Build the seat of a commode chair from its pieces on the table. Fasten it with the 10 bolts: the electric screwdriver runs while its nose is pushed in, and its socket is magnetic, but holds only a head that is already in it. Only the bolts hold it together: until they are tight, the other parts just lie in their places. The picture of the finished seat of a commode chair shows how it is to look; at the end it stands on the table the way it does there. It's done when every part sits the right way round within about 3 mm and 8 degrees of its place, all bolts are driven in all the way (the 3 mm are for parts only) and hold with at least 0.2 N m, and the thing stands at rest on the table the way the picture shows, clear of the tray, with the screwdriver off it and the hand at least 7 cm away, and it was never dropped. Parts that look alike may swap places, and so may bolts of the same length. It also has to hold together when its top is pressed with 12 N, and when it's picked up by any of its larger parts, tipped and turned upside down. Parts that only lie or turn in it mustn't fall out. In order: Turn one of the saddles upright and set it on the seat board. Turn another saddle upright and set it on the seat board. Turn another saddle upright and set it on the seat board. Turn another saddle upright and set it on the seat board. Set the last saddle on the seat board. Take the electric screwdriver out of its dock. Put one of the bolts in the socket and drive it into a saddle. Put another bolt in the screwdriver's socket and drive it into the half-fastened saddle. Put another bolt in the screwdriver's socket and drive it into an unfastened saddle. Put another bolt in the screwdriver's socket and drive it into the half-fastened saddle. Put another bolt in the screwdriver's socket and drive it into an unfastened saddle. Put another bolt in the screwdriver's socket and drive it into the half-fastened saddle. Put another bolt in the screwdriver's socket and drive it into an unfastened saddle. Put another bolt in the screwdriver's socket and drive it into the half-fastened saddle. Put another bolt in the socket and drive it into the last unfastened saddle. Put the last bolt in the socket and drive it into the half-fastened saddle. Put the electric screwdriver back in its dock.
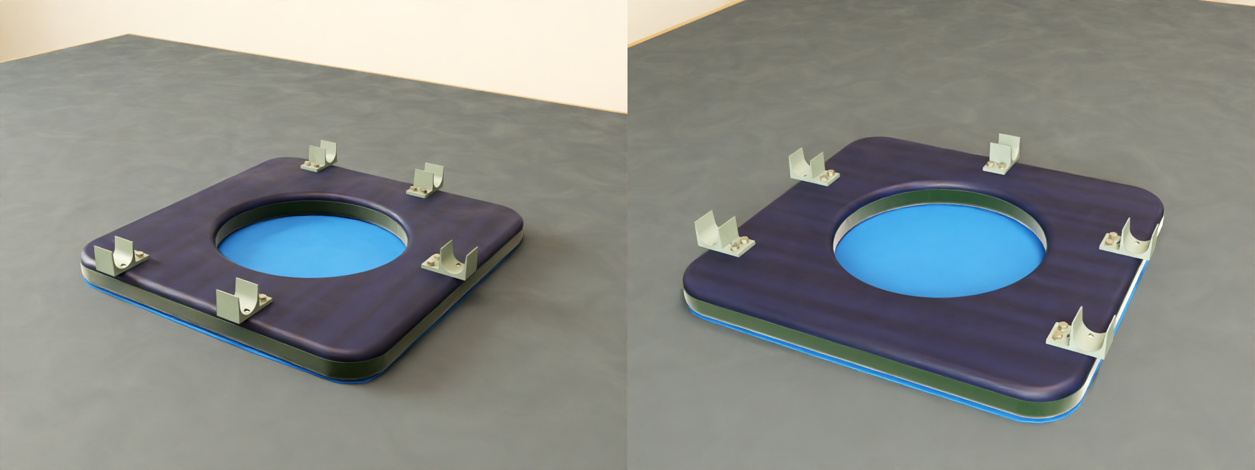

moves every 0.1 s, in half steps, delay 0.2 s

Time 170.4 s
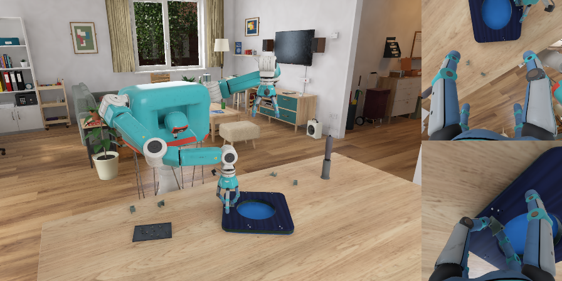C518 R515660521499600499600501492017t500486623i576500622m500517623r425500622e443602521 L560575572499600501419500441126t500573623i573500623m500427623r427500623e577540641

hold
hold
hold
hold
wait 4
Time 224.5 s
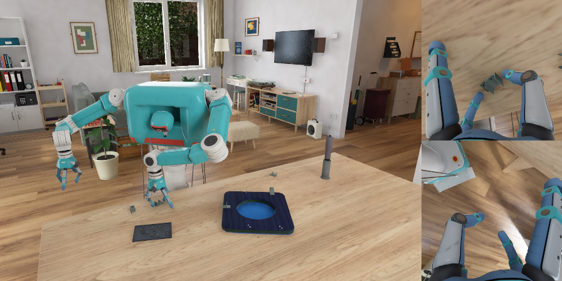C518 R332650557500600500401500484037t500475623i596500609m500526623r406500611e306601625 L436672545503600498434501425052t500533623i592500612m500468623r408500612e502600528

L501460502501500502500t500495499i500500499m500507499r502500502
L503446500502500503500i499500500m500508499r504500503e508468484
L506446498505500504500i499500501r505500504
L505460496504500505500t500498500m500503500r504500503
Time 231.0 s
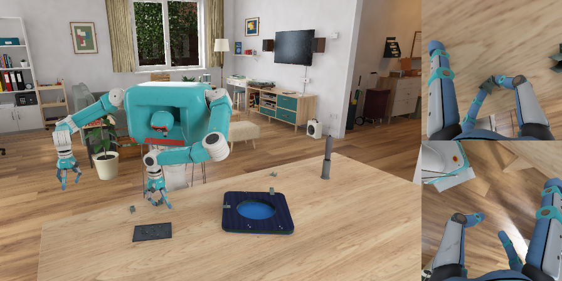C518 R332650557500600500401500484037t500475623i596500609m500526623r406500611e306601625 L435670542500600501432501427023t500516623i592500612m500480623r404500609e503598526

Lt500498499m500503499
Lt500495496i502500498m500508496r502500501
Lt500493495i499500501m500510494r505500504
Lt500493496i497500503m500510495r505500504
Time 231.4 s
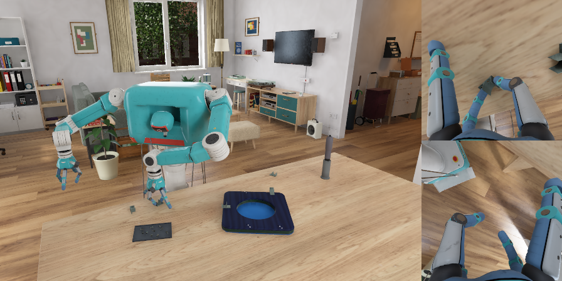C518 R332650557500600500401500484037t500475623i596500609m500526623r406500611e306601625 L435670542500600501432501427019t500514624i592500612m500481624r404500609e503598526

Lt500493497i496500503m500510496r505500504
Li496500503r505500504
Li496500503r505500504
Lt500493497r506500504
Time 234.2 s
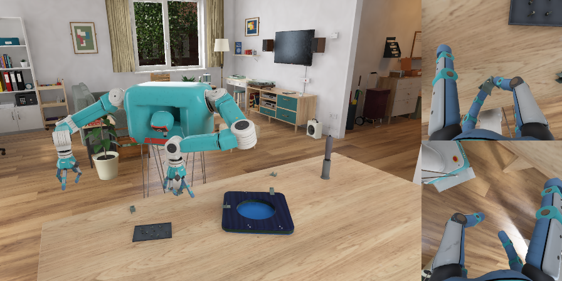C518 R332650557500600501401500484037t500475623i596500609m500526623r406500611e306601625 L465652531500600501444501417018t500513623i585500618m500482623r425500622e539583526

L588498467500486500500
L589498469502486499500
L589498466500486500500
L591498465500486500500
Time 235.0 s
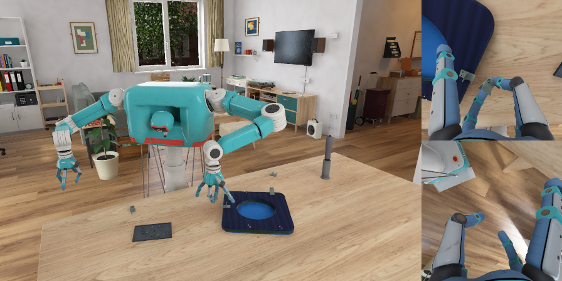C518 R332650557500600500401500484037t500475623i596500609m500526623r406500611e306601625 L502652516500600501463501407018t500513623i585500618m500482623r425500622e565571541

L589498466500486500500
L587496466500486500500e520474527
Re500500500 L587496466500486500500
L588496467499486498500e514484519
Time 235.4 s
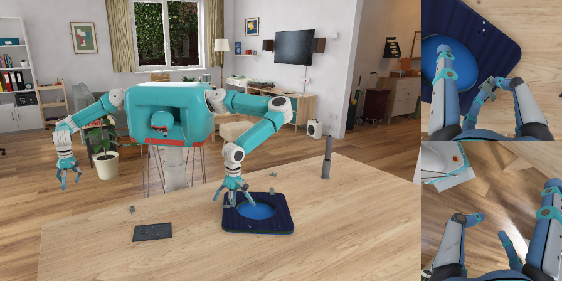C518 R332650557500600501401500484037t500475623i596500609m500526623r406500611e306600625 L525653508500600501474501404018t500513623i585500618m500482623r425500622e573565550

R501498502 L589496469499486498500
L591494465497486500500
L587506470500488500500
L583508471500488500500
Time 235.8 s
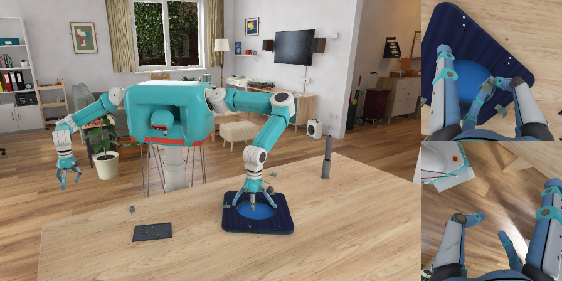C518 R332650557500600500401500484037t500475623i596500609m500526623r406500611e306600625 L542652501500600501483501401018t500513623i585500618m500482623r425500622e576562554

L567514476500490500500
L546520481500492500500
L523524491m500511495
L507522500
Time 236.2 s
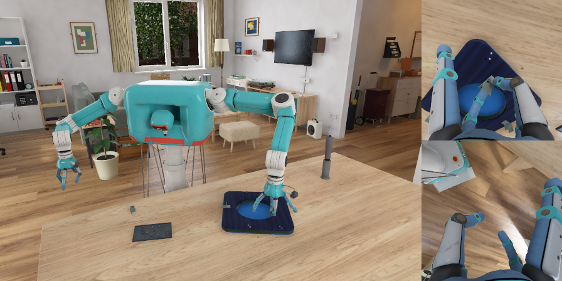C518 R332650557500600500401500484037t500475623i596500609m500526623r406500611e306600625 L559655494499600501492501400018t500513623i585500618m500482623r425500622e576564554

L500518503
L501510502
L501502502
hold
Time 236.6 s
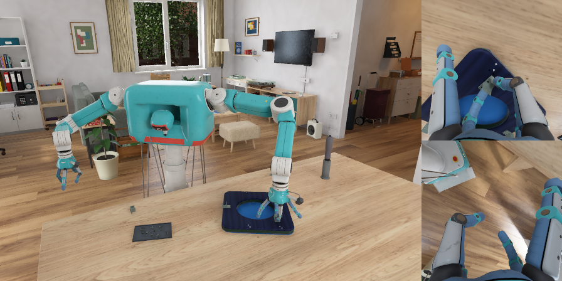C518 R332650557500600500401500484037t500475623i596500609m500526623r406500611e306600625 L562661493499600501494501400018t500513623i585500618m500482623r425500622e575568553

hold
hold
hold
hold
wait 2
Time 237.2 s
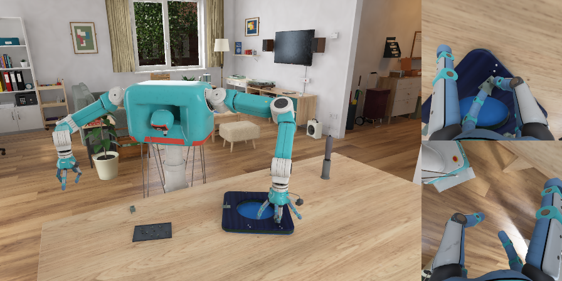C518 R332650557500600500401500484037t500475623i596500609m500526623r406500611e306600625 L562661493500600501494501400018t500513623i585500618m500482623r425500622e575568553

hold
hold
hold
hold
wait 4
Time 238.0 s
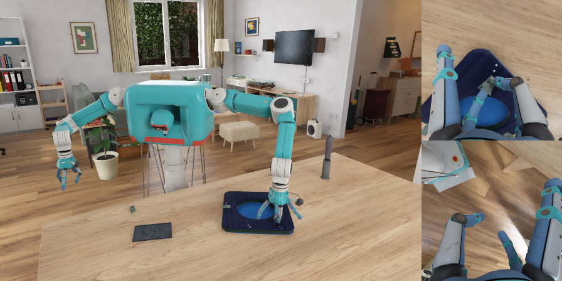C518 R332650557500600500401500484037t500475623i596500609m500526623r406500611e306600625 L562661493500600501494501400018t500513623i585500618m500482623r425500622e575568553

hold
hold
hold
hold
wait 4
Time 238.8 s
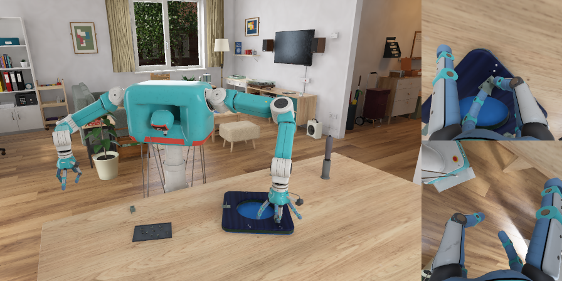C518 R332650557500600500401500484037t500475623i596500609m500526623r406500611e306600625 L562661493500600501494501400018t500513623i585500618m500482623r425500622e575568553

hold
hold
hold
hold
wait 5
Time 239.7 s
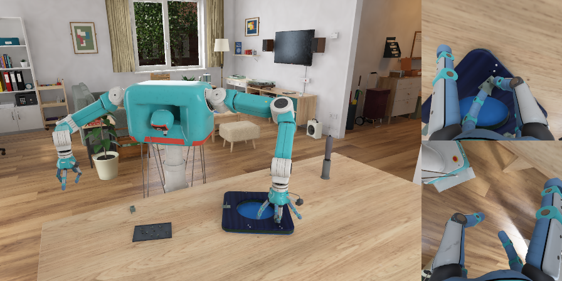C518 R332650557500600500401500484037t500475623i596500609m500526623r406500611e306600625 L562661493500600501494501400018t500513623i585500618m500482623r425500622e575568553

hold
hold
hold
hold
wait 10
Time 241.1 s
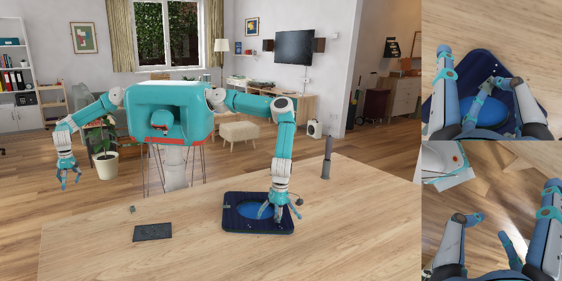C518 R332650557500600500401500484037t500475623i596500609m500526623r406500611e306600625 L562661493500600501494501400018t500513623i585500618m500482623r425500622e575568553

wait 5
L500498497
L501498492
L502498486
L504498482
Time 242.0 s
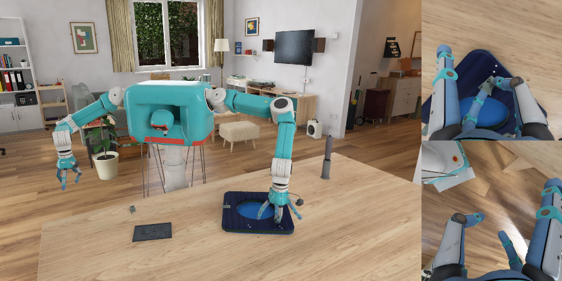C518 R332650557500600500401500484037t500475623i596500609m500526623r406500611e306600625 L562661493500600501494501400018t500513623i585500618m500482623r425500622e575568553

L506500481
L504500482
L504502482
L504504482
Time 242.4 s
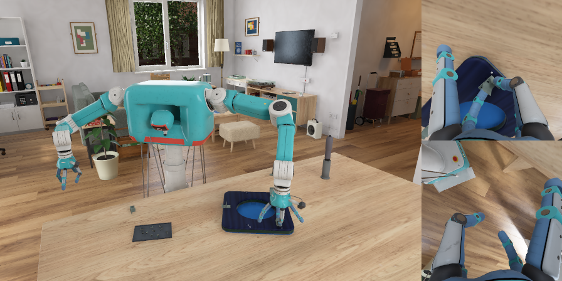C518 R332650557500600500401500484037t500475623i596500609m500526623r406500611e306600625 L563662489499600501494501400018t500513623i585500618m500482623r425500622e573571550

L503506490
L500506497
L501504502
hold
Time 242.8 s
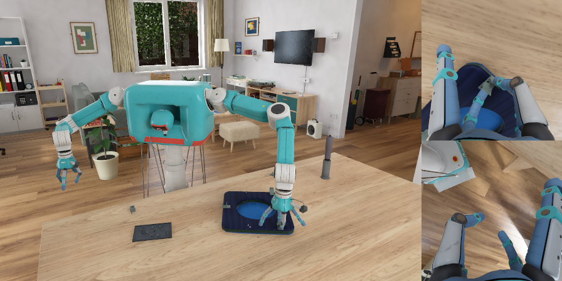C518 R332650557500600500401500484037t500475623i596500609m500526623r406500611e306600625 L563664485499600501494501400017t500513623i585500618m500482623r425500622e571574548

Lm500510496
L501498502500502500500
hold
hold
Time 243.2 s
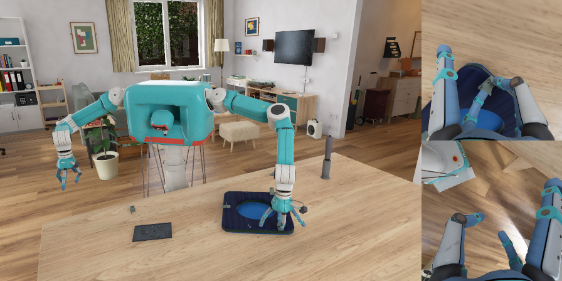C518 R332650557500600500401500484037t500475623i596500609m500526623r406500611e306600625 L564664485500600501493501400017t500513623i585500618m500483622r425500622e571574548

hold
hold
Lt500495498m500507497
Lt500499500m500502500
Lt500501500m500499500
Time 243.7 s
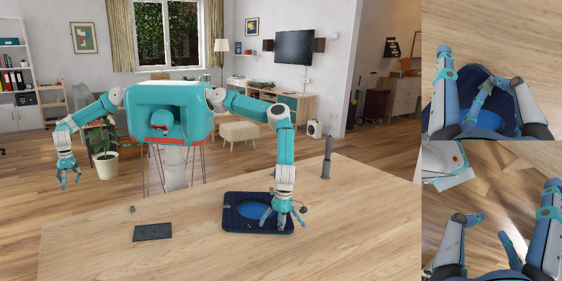C518 R332650557500600500401500484037t500475623i596500609m500526623r406500611e306600625 L564664485499600501493501400018t500513623i585500618m500482623r425500622e571574548

Lt500502500m500497500
Lt500503499m500496499
Lt500507500i501500499m500494500r497500499
Lt500510500i505500496m500493501r489500494
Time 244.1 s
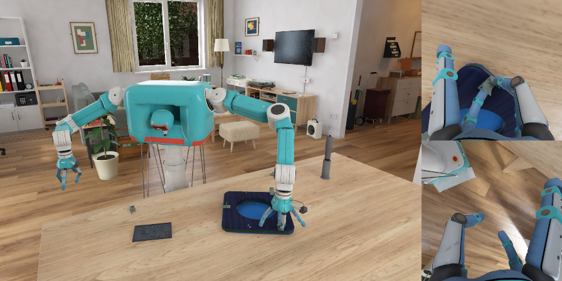C518 R332650557500600500401500484037t500475623i596500609m500526623r406500611e306600625 L564664485499600501493501400022t500516623i585500618m500480623r425500622e571574548

Li508500494m500496501r488500494
Li508500494r489500493
Lr489500492
Lr491500493
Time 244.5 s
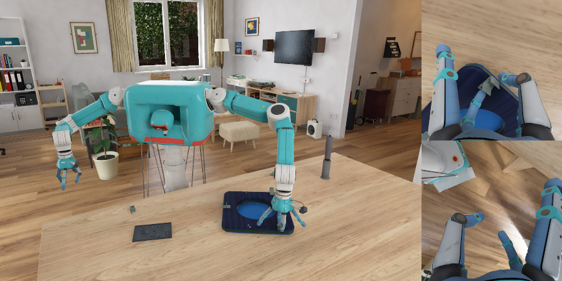C518 R332650557500600500401500484037t500475623i596500609m500526623r406500611e306600625 L564664485499600501493501400037t500525623i587500616m500475623r415500617e571574548

Li503500497
Lr496500497
Li504500497r498500498
Lr498500499
hold
